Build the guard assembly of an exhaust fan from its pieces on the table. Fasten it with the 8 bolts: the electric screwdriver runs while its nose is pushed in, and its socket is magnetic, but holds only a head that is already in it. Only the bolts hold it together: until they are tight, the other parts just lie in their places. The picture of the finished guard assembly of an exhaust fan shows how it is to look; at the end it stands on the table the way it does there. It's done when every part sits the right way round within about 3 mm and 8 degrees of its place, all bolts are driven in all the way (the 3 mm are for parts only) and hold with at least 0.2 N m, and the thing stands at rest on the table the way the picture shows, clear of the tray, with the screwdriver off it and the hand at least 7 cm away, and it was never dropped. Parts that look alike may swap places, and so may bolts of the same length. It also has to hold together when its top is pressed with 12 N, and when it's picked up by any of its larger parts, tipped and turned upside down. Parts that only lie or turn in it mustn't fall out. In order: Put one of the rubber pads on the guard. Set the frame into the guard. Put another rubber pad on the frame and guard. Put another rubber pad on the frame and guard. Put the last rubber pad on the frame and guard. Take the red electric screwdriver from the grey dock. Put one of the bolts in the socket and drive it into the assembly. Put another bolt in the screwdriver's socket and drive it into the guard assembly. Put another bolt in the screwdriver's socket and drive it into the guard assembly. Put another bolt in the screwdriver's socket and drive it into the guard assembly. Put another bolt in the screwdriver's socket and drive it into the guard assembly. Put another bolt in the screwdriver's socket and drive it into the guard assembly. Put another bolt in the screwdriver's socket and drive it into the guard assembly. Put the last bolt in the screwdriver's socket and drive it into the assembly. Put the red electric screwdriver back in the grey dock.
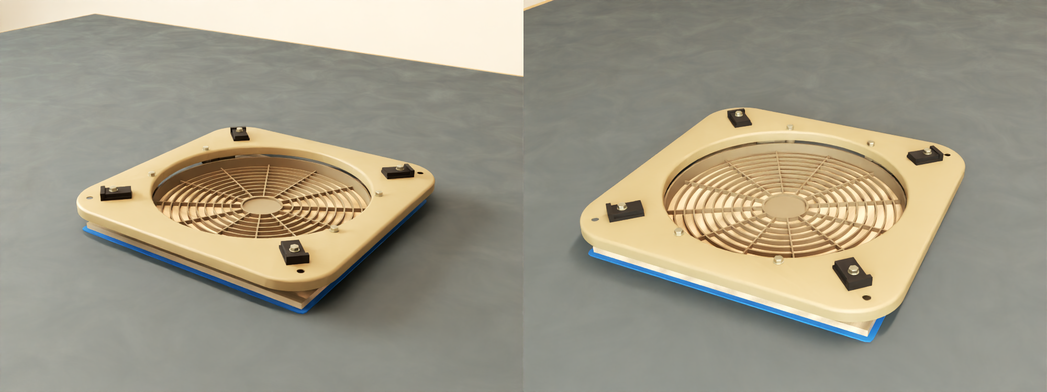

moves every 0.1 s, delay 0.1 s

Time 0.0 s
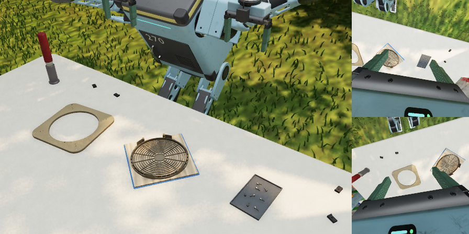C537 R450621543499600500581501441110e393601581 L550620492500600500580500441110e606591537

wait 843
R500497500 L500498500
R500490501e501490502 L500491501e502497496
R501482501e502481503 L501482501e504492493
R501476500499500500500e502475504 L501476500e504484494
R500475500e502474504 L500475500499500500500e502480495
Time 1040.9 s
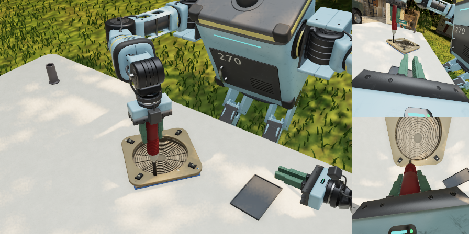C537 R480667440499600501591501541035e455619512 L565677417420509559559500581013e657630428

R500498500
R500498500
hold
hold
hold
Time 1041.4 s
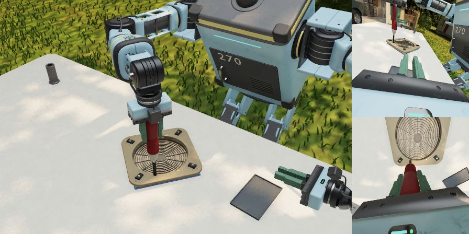C537 R480666440499600501591500541035e455618513 L565677416420509559559500581013e657630428

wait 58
R500495500
R500489500
R500478501
R500470502
R500469501
R500474500
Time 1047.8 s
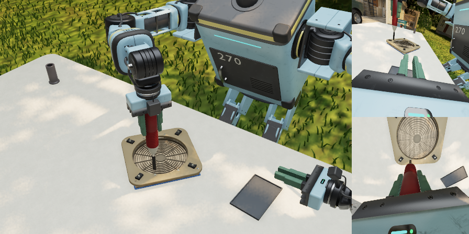C537 R480657441499600501591500541035e455613512 L565677416420509559559500581013e657630428

R500485499
R500494500
hold
hold
hold
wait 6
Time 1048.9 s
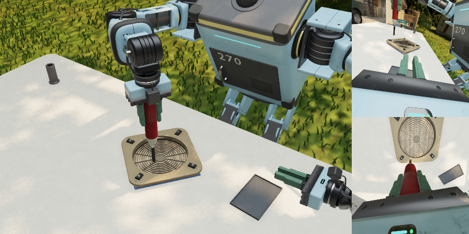C537 R480652441499600501591500541035e456612512 L565677416420509559559500581013e657630428

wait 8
B500497500
B500492500
B500485500
B500479500
B500474501
B500470501
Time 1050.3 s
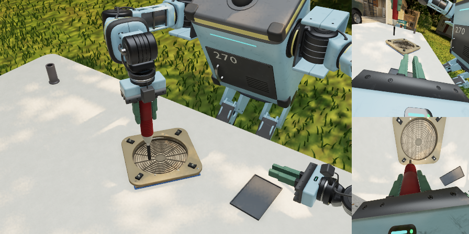C537 R474652445499600501591500541035e449612517 L559677421420509559559500581013e650630433

B500467500
B500466500
B500466500
B500467501
B500470501
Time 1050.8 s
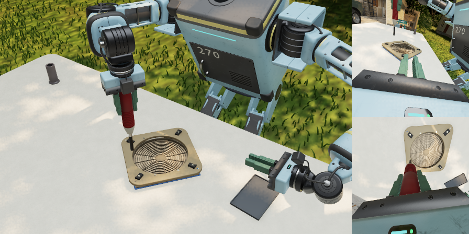C537 R459652456499600501591500541035e434612528 L544677432420509559559500581013e635630444

B500473500
B500477500
B500483500
B500489500
B500495500
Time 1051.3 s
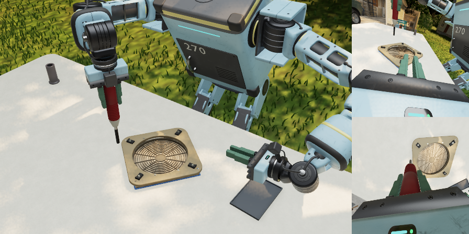C537 R449652463500600500591500541035e425612535 L534677439420509559559500581013e626630451

hold
hold
hold
hold
hold
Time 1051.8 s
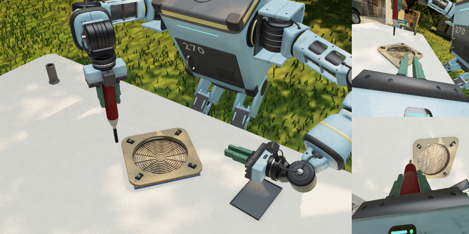C537 R449652463499600501591500541035e425612535 L534677439420509559559500581013e626630451

hold
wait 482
R499498500
R493494502
R484490505
R474486511
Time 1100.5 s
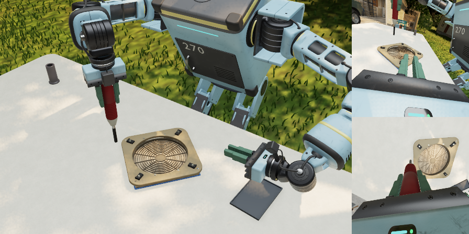C537 R446650464499600501591500542035e423611536 L534677439420509559559500581013e626630451

R466484519
R462485527
R462488533e474489535
R463490536e475486540 Le500500500
R465491538
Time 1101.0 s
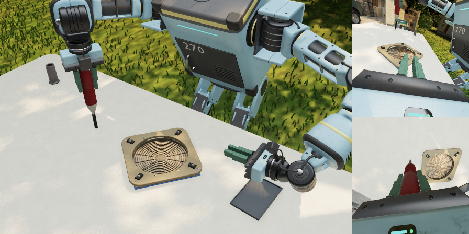C537 R427643477499600500591501542035e411606553 L534676439420509559559501581013e625629451

R467495541
R467489540e482498540
R466495539
R466496539e488495542
R467495539
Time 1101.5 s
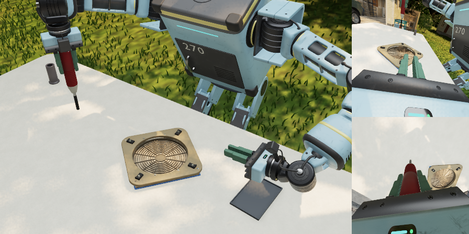C537 R409641500500600500591500542035e401607576 L534677439420509559559500581013e626631451

R468495540e492500540
R468497542
R469497543
R470498543
R471498542
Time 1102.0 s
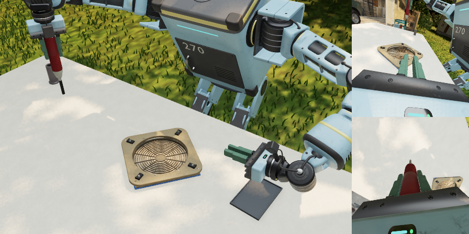C537 R391640523500600500591500541035e398609597 L534677439420509559559500581013e626630451

R471499543e501505536
R471499545 Le500499500
R471499545e505506534
R471501545
R472498545
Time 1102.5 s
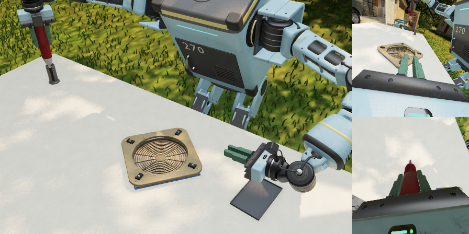C537 R375640547500600500591500541035e400613616 L534677439420509559559500581013e626630451

R473501547
R474501547
R476501548
R479503548
R483505547
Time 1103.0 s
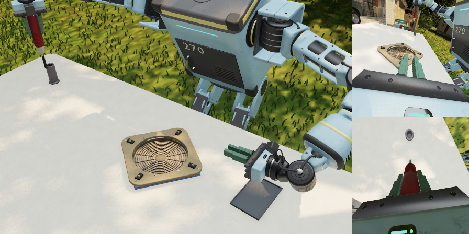C537 R361641574500600501591500541035e404618630 L534677439420509559559500581013e626630451

R488509544
R493511539
R498509529
R501506518
R501502508
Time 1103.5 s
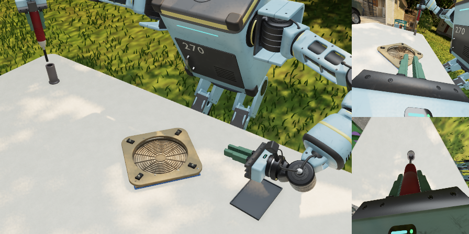C537 R356647594500600501591500541035e410623641 L534677440420509559559500581013e626630451

hold
hold
hold
hold
hold
hold
hold
hold
R501499500
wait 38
R500501499
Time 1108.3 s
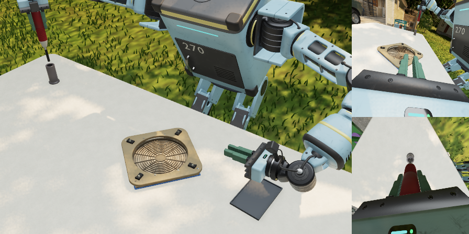C537 R357647595500600501591500541035e410623642 L534677439420509559559500581013e626630451

R500504499
R500510499
R500516500
R501521500
R501524500
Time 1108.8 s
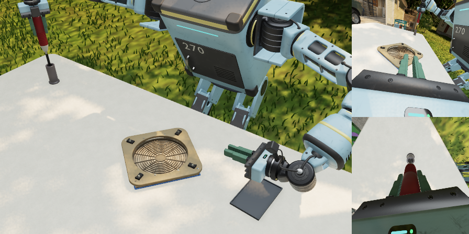C537 R357655595500600501591500541035e412624643 L534677439420509559559500581013e626630451

R500526500
R500526501
R500522500
R500518500
R500513500
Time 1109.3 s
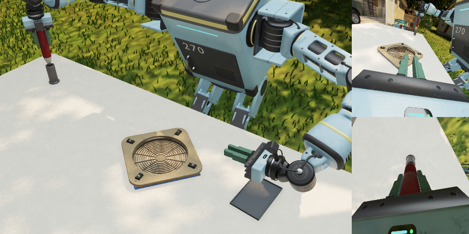C537 R356669595500600501591500541035e413625646 L534677439420509559559500581013e626630451

R500509500
R501505499
R501502499
hold
hold
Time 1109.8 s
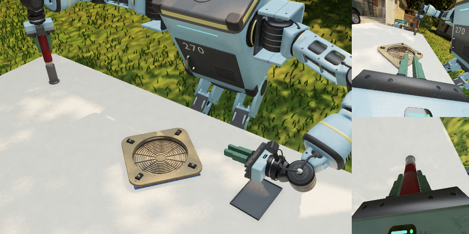C537 R357672595500600501591500541035e413625646 L534677439420509559559500581013e626630451

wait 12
R500500500500500500526
hold
hold
R500500500
hold
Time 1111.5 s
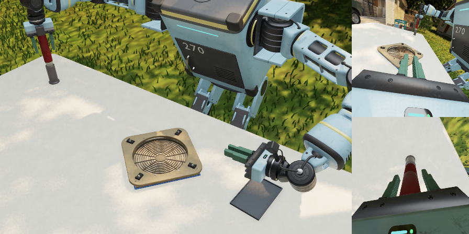C537 R357672595500600501591499542061e413625646 L534677439420509559559500581013e626630451

hold
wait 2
Re501496501
hold
hold
Re501495501
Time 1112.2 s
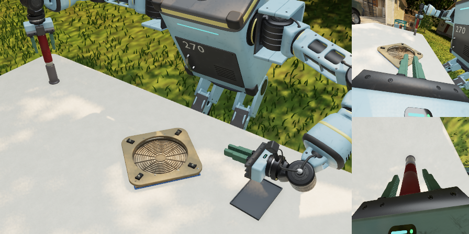C537 R357672595500600501591500541061e413624646 L534677439420509559559500581013e625630451

Le502503501
Re501493501
Le503503501
Re501490501
R500501501500500500500 Le502504501
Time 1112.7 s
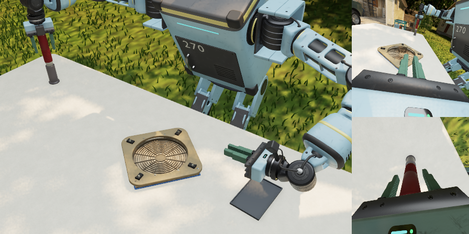C537 R357672595500600501591499542061e413622646 L534678440420509559559500581013e625630451

Re502489501
Le502504501
Re501489500
R501502500 Le503505500
Re502487499
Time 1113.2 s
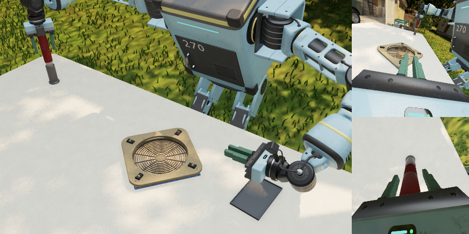C537 R356672595500600501591500541061e414619647 L534676439419509559559501581013e625629451

Re501486498 Le503504500
Re502484498
Re501487497 Le502504500
Re501483498
Re501484498
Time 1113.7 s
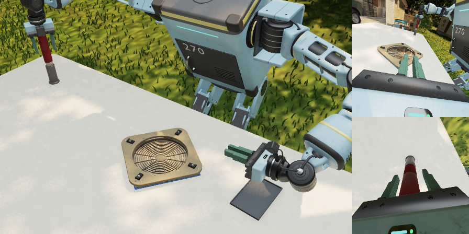C537 R357672595500600501591500541061e414612646 L534676439419509559559501581013e626630451

Re501486497
Re501485497
Re501483496
R499497500e502484495
R500491500
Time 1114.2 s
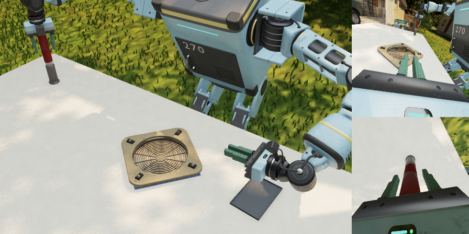C537 R357672595500600501591500541061e415604643 L534677439420509559559500581013e626630451

R501480500
R501467500
R502460501
R501455500
R501458499e502485496
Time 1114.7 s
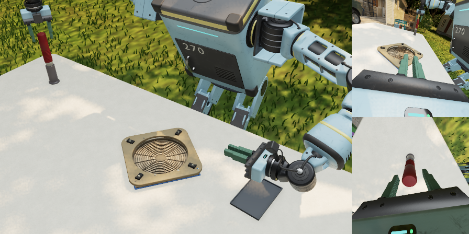C537 R357654595500600501591500541061e417598643 L534677439420509559559500581013e626630451

R500470500
R499483500
R499494500
hold
R500500500
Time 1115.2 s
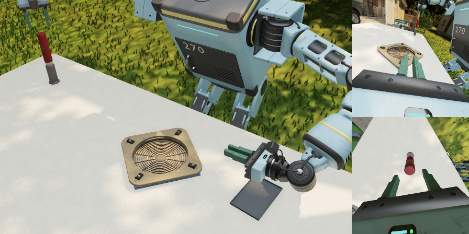C537 R357645595500600501591500541061e417595642 L534677439420509559559500581013e626630451

hold
hold
hold
hold
hold
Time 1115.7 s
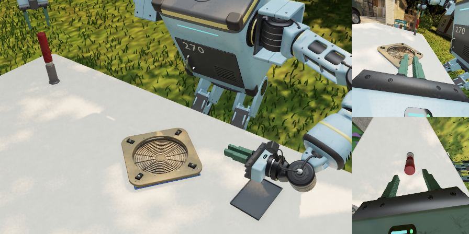C537 R357645595500600501591500541061e417595642 L534677439420509559559500581013e626630451

hold
hold
hold
hold
hold
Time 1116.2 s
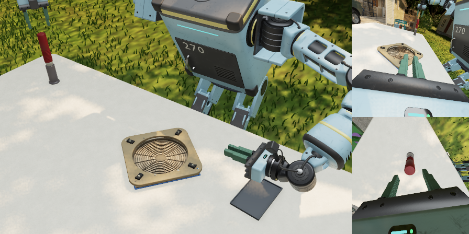C537 R357645595500600501591500541061e417595642 L534677439420509559559500581013e626630451

done
